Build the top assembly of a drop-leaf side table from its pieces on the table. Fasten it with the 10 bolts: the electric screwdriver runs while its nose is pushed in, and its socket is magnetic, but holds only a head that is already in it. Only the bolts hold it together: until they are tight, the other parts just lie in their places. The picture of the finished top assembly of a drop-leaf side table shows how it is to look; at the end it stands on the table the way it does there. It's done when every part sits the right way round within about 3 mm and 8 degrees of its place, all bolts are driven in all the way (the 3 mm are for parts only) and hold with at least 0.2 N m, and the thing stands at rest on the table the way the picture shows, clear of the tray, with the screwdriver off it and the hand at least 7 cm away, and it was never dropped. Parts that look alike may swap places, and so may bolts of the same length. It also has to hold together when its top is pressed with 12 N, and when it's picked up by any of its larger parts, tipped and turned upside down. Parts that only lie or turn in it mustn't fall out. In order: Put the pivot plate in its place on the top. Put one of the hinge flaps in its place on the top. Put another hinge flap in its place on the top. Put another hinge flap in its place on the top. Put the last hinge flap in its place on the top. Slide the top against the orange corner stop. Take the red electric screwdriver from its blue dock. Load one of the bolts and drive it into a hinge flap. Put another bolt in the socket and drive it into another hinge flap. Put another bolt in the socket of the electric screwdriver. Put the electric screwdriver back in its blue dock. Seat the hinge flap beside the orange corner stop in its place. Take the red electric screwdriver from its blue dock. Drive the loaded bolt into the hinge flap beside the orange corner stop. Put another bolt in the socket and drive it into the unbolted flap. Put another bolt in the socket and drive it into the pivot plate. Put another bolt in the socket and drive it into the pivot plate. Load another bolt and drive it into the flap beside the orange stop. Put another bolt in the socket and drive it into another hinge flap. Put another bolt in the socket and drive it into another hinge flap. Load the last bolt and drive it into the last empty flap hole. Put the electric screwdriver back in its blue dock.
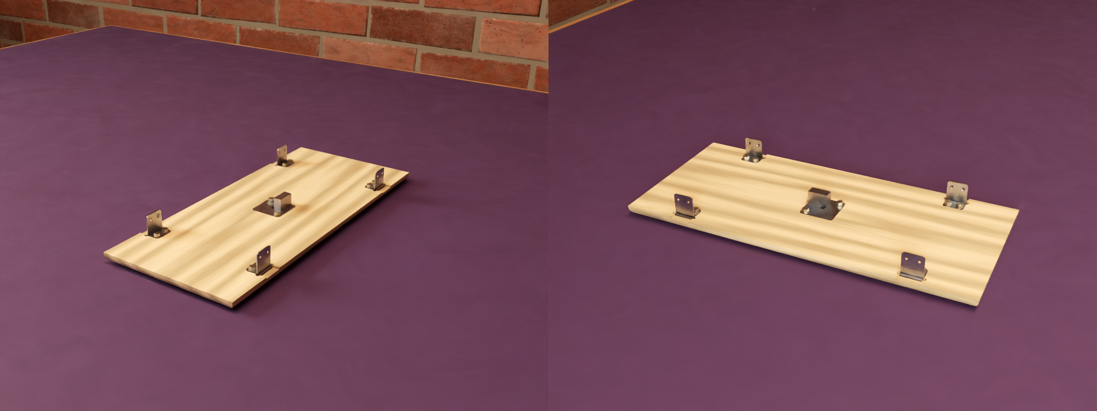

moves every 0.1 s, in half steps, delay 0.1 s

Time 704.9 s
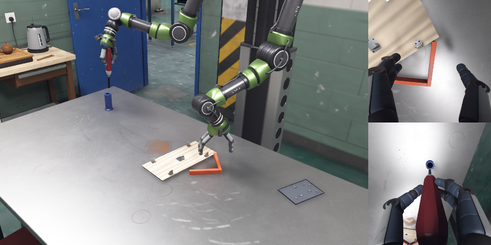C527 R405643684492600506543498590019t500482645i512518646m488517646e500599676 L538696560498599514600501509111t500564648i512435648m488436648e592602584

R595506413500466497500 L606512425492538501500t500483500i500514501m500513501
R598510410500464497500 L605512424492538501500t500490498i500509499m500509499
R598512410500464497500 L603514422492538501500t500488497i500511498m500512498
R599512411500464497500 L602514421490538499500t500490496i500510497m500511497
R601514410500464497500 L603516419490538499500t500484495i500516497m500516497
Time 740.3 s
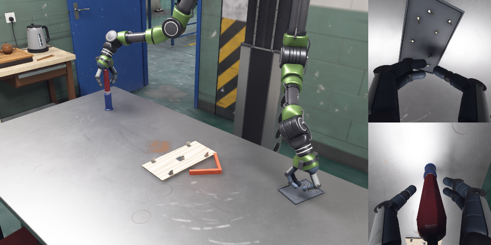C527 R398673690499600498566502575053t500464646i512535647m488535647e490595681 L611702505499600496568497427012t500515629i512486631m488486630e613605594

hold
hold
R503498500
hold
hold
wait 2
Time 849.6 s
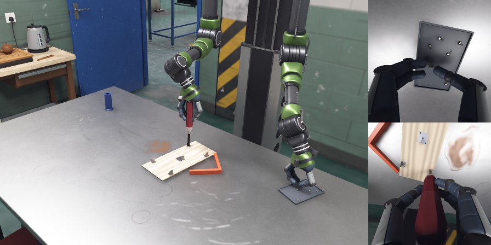C527 R510673589500600500411500545019t500482645i512518646m488517646e533605672 L613707517504600504557501418012t500515629i512486630m488486630e615605601

R500512503 L498498499497416497500
R500512503 L497498500496404499500
R500510503 L497496500496400499500
R500510503 L499496502497396497500
R500510503 L500496500498396499500
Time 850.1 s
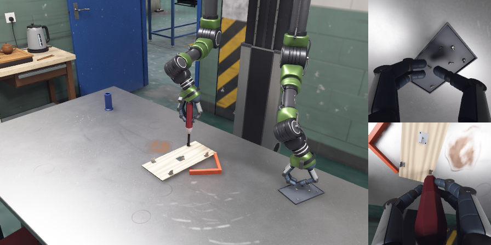C527 R510674588500600500411500545019t500482645i512518646m488517645e533605672 L612707517502600503594499465012t500515629i512486630m488486630e613605593

L500498500498396499500
R502510501 L498498499498396499500
L498498499498396499500
L498496499500396500500
R502512504 L497496500500396500500
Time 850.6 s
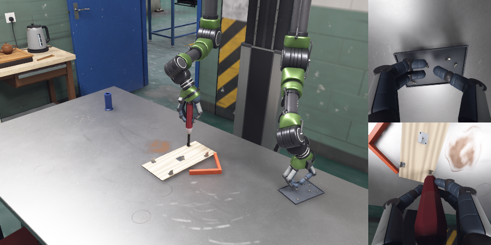C527 R510674588500600500411500545019t500482645i512518646m488517645e533605672 L612707517501600502594498535012t500515629i512486630m488486630e610604581

L499496502501396498500
R500514506 L499496502501396498500
L499496502500396500500
R500514506 L499498502500396500500
L499498502500396500500
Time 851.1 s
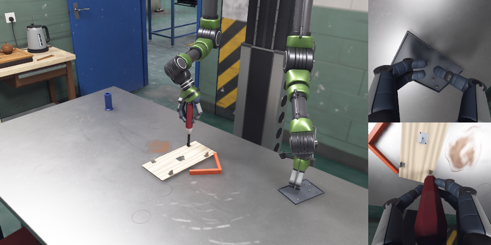C527 R510674588500600500411500545019t500482645i512518646m488517645e533605671 L611706516500600502547498588012t500515629i512486630m488486630e611602571

L499498502502394501500
R500516506 L499496502502394501500
L499496502502396501500
R500516506t500520491i500484495m500486495 L499496502502396501500
L497498500502396501500
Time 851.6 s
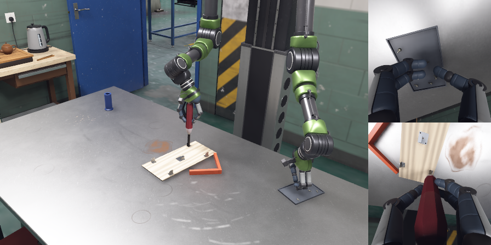C527 R510674588500600500411500545018t500482644i512518645m488517645e533605671 L611706516499600502476498597012t500515629i512486630m488486630e614601568

L497498500502396501500
L497496500502396501500
L497498503502396501500
L499496502500396500500
L497498503502396501500
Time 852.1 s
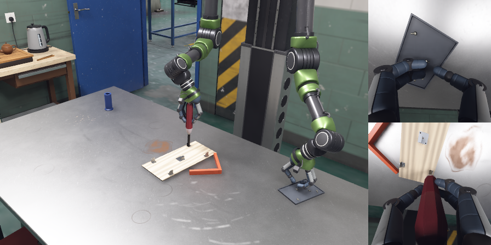C527 R510675588500600500411500545018t500482644i512518646m488517645e533605671 L611706516498600502418497557012t500515629i512486630m488486630e616603575

L499498502502394501500
L499498502502394501500
L497498500502396501500
L497498500502396501500
L497498500502396501500
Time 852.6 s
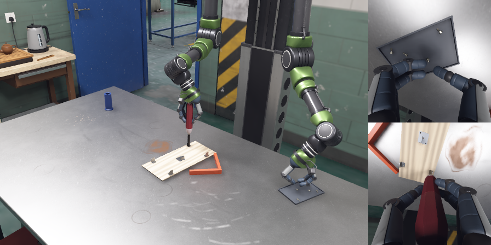C527 R510675588500600500410500545019t500482644i512518646m488518645e533605671 L611706516496600501401497488012t500515629i512486630m488486630e615604587

L497498500502410501500
L497496500499440502500
hold
L499498502
hold
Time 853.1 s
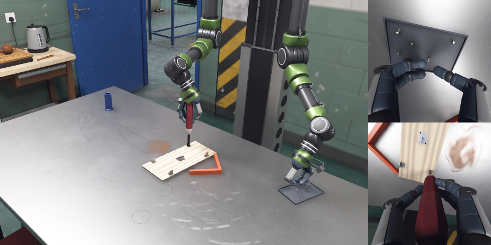C527 R510675588500600500411500545019t500482644i512518646m488518645e533605671 L611706516495600500417496444012t500515629i512486630m488486630e613605596

hold
hold
Ri500483494
hold
hold
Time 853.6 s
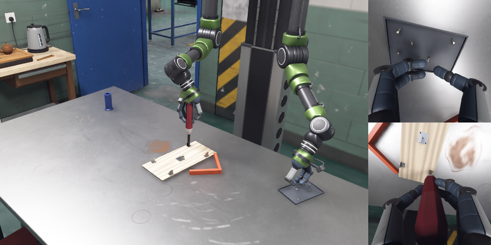C527 R510675588500600500411500545019t500482644i512518646m488518645e533605671 L611706516495600500418496444012t500515629i512486630m488486630e613605597

hold
L499500502503476500500
L499500502503446500500
L499500502504422501500
L497500500503412503500
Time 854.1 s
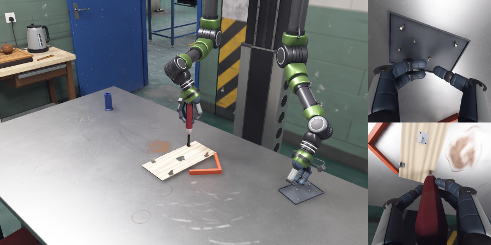C527 R510675588500600500411500545019t500482644i512518646m488518645e533605672 L611706516495600501428497431012t500515629i512486630m488486630e613605598

L498502499502418501500
L498508499502432501500
L498514499500452500500
L496518499500472500500
L498514499500486500500
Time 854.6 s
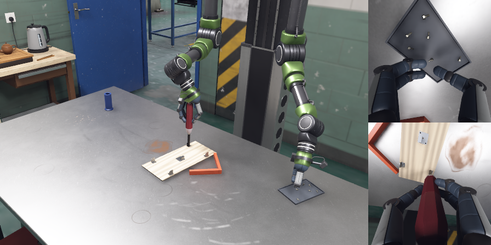C527 R510675588500600500411500545019t500482644i512518646m488518645e533605671 L611707516494600500468498405012t500515629i512486630m488486630e612604604

L498508499
hold
hold
L499500502
hold
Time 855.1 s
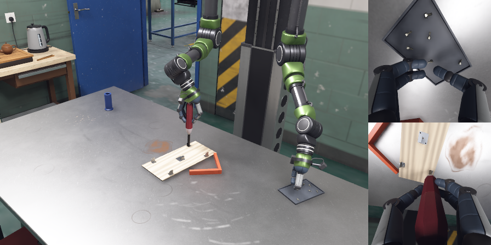C527 R510675588500600500411500545019t500482644i512518646m488518645e533605671 L611709516494600500472498404012t500515629i512486630m488486630e613605603

hold
hold
hold
hold
hold
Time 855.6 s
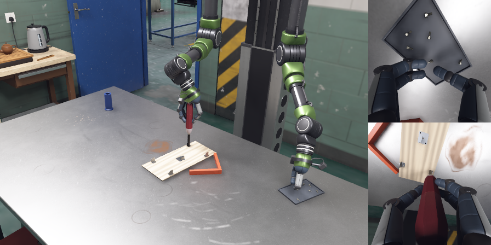C527 R510675588500600500411500545019t500482644i512518646m488518645e533605672 L610709516494600500472498404012t500515629i512486630m488486630e613605603

hold
hold
hold
hold
hold
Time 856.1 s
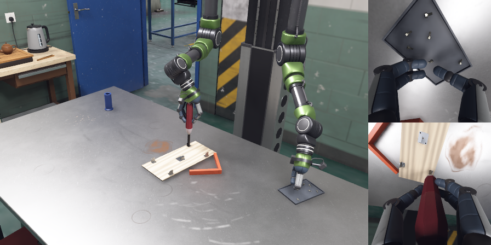C527 R510675588500600500411500545019t500482644i512518646m488518645e533605672 L610709516494600500472498404012t500515629i512486630m488486630e613605603

hold
hold
hold
hold
hold
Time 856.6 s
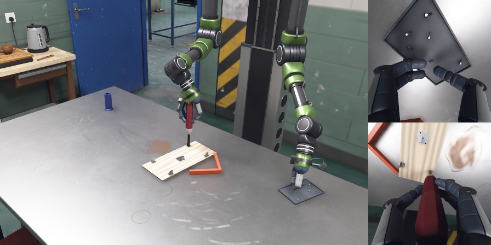C527 R510675588500600500411500545019t500482644i512518646m488518645e533605672 L610709516494600500472498404012t500515629i512486630m488486630e613605603

hold
hold
hold
hold
hold
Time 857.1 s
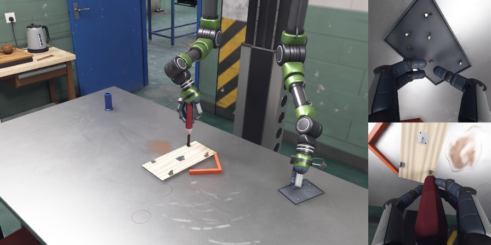C527 R510675588500600500411500545019t500482644i512518646m488518645e533605672 L610709516494600500472498404012t500515629i512486630m488486630e613605603

hold
hold
hold
hold
hold
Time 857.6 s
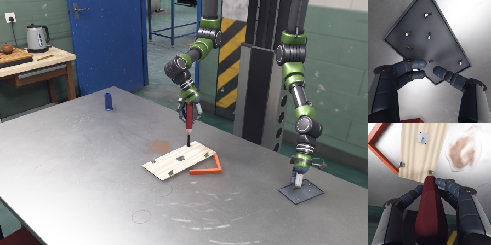C527 R510675588500600500411500545019t500482644i512518646m488518645e533605672 L610709516494600500472498404012t500515629i512486630m488486630e613605603

hold
hold
hold
hold
hold
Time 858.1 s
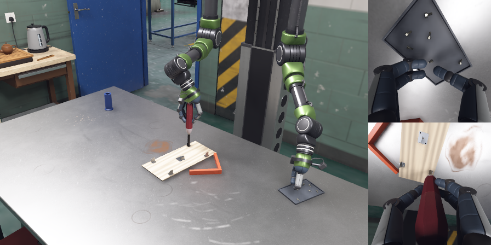C527 R510675588500600500411500545019t500482644i512518646m488518645e533605672 L610709516494600500472498404012t500515629i512486630m488486630e613605603

hold
hold
hold
hold
hold
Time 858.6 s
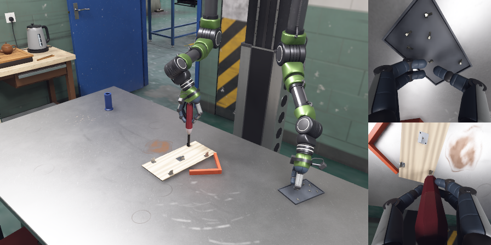C527 R510675588500600500411500545019t500482644i512518646m488518645e533605672 L610709516494600500472498404012t500515629i512486630m488486630e613605603

hold
hold
hold
hold
hold
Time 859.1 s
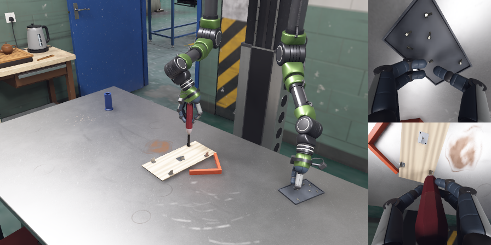C527 R510675588500600500411500545019t500482644i512518646m488518645e533605672 L610709516494600500472498404012t500515629i512486630m488486630e613605603

hold
hold
hold
hold
hold
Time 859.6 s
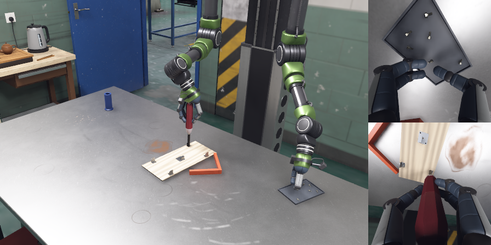C527 R510675588500600500411500545019t500482644i512518646m488518645e533605672 L610709516494600500472498404012t500515629i512486630m488486630e613605603

hold
hold
hold
hold
L499502502498494499500
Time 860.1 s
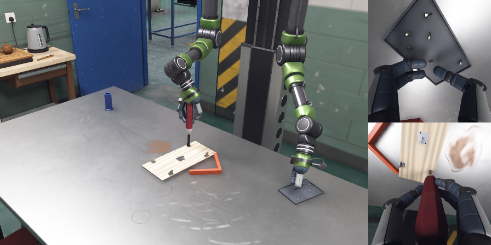C527 R510675588500600500411500545019t500482644i512518646m488518645e533605672 L610709516494600500472498404012t500515629i512486630m488486630e613605603

L499508502500480500500
L499514502500468500500
L500516500
L498516499498484499500
L500514500
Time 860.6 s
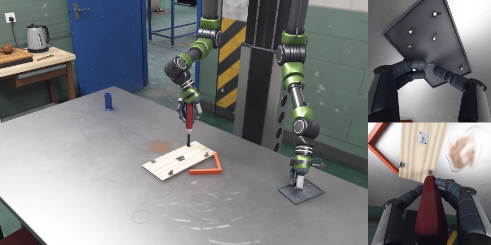C527 R510675588500600500411500545019t500482644i512518646m488518645e533605672 L610711516494600499485498401012t500515629i512486630m488486630e613605603

L500512500
L499508502500500500500
hold
Lt500501501m500500501
hold
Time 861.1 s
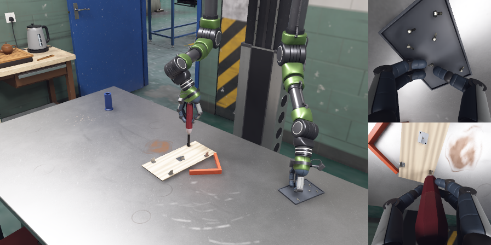C527 R510675588500600500411501545019t500482644i512518646m488518645e533605672 L610712516495600498487498401011t500515628i512486630m488486630e613605602

Lt500501502i500499501m500499502
hold
hold
hold
Lt500502502
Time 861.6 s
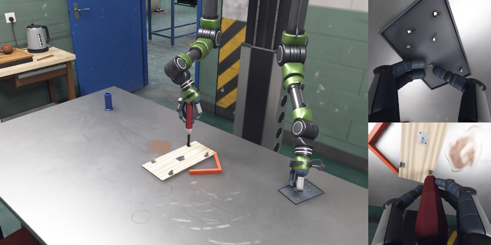C527 R510675588500600500411501545019t500482644i512518646m488518645e533605672 L610712516495600498487498401011t500514629i512486630m488486630e613605602

hold
Lt500496502i500505501m500504501
Lt500496501i500505500m500505500
Lt500495500i500505500m500505500
Lt500495501i500505500m500506500
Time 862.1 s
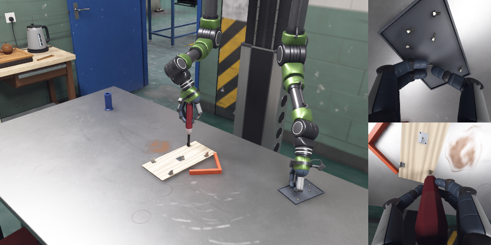C527 R510675588500600500411501545019t500482644i512518646m488518645e533605672 L610712515495600498487497401003t500511629i512490631m488490631e613605602

Lt500496501i500505500m500505500
Lt500499501i500502501m500502500
Lt500499500i500501500m500502499
Lt500497499i500503499m500504498
Lt500496497i500503498
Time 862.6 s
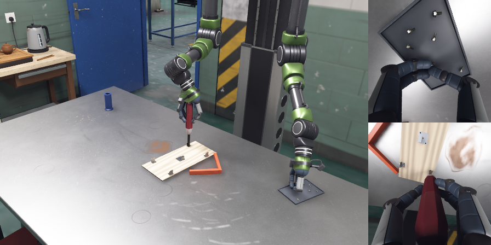C527 R510675588500600500411500545019t500482644i512518646m488518645e533605672 L610712516495600498487498401000t500506628i512494630m488494630e613605602

L500506503t500496498m500504498
Li500503499
L500500500
L500494500
L500486500
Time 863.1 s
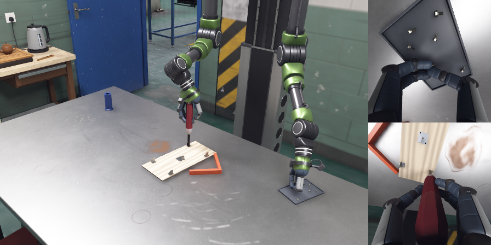C527 R510675588500600500411501545019t500482644i512518646m488518645e533605672 L610712516495600499487498401000t500504627i512496630m488496629e613605602

L500478500m500503499
L499472502t500499501i500501500m500502500
L499470502t500499500
L499478502
Lm500503499
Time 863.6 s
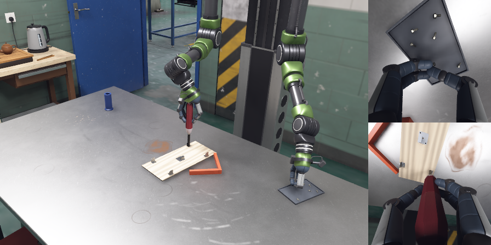C527 R510675588500600500411500545019t500482644i512518646m488518645e533605672 L610708516495600499486498401000t500504628i512496630m488496630e613604605

hold
hold
hold
hold
hold
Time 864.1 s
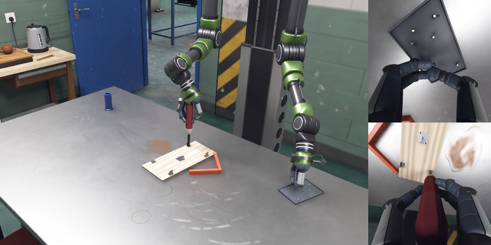C527 R510675588500600500411500545019t500482644i512518646m488518645e533605672 L610707516495600499486498401000t500504628i512497630m488496631e613604605

hold
hold
hold
hold
hold
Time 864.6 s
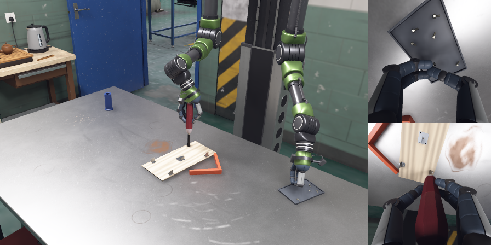C527 R510675588500600500411500545019t500482644i512518646m488518645e533605672 L610707516495600499486498401000t500504628i512497630m488496631e613604605

hold
hold
hold
hold
hold
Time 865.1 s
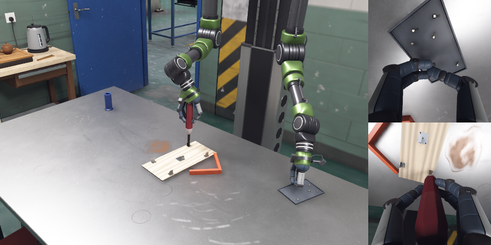C527 R510675588500600500411500545019t500482644i512518646m488518645e533605672 L610707516495600499486498401000t500504628i512497630m488496631e613604605

hold
hold
hold
hold
hold
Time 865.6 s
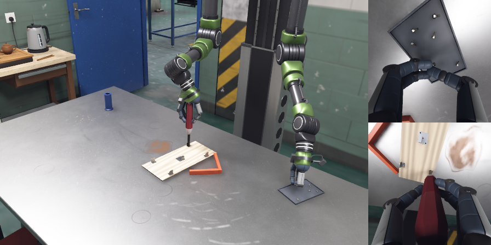C527 R510675588500600500411500545019t500482644i512518646m488518645e533605672 L610707516495600499486498401000t500504628i512497630m488496631e613604605

hold
hold
hold
hold
hold
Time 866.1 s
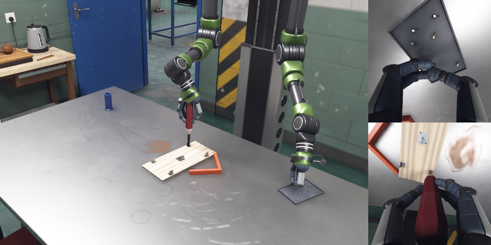C527 R510675588500600500411500545019t500482644i512518646m488518645e533605672 L610707516495600499486498401000t500504628i512497630m488496631e613604605

hold
hold
hold
hold
hold
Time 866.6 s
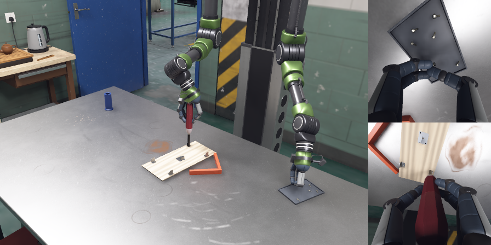C527 R510675588500600500411500545019t500482644i512518646m488518645e533605672 L610707516495600499486498401000t500504628i512497630m488496631e613604605

hold
hold
hold
hold
hold
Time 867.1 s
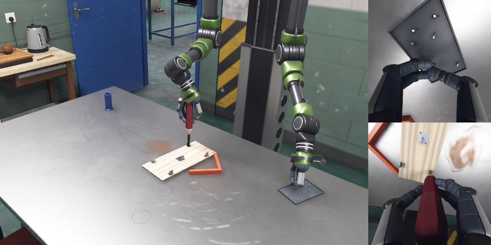C527 R510675588500600500411500545019t500482644i512518646m488518645e533605672 L610707516495600499486498401000t500504628i512497630m488496631e613604605

hold
hold
hold
Ri500482493
hold
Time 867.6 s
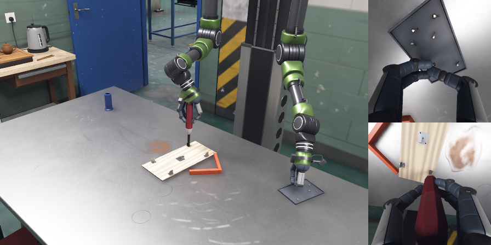C527 R510675588500600500411500545019t500482644i512518646m488518645e533605672 L610707516495600499486498401000t500504628i512497630m488496631e613604605

hold
hold
hold
hold
hold
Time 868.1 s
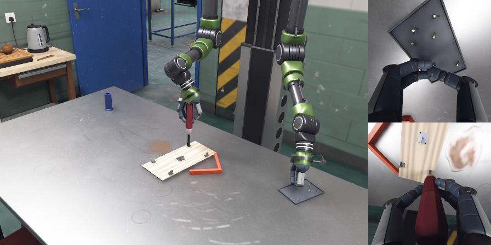C527 R510675588500600500411500545019t500482644i512518646m488518645e533605672 L610707516495600499486498401000t500504628i512497630m488496631e613604605

hold
hold
hold
hold
hold
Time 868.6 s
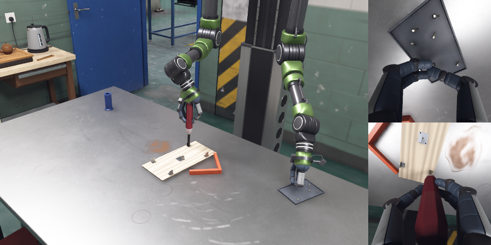C527 R510675588500600500411500545019t500482644i512518646m488518645e533605672 L610707516495600499486498401000t500504628i512497630m488496631e613604605

hold
hold
hold
hold
hold
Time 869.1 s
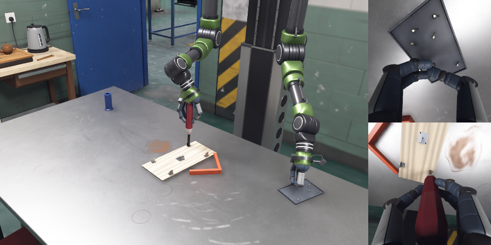C527 R510675588500600500411500545019t500482644i512518646m488518645e533605672 L610707516495600499486498401000t500504628i512497630m488496631e613604605

hold
hold
hold
hold
Rt500519492
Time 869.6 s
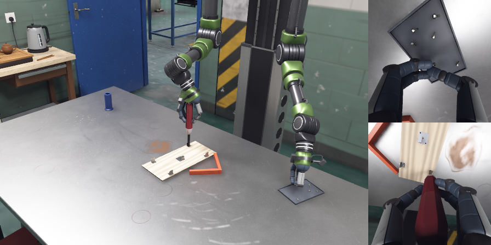C527 R510675588500600500411500545019t500482644i512518646m488518645e533605672 L610707516495600499486498401000t500504628i512497630m488496631e613604605

hold
hold
hold
hold
hold
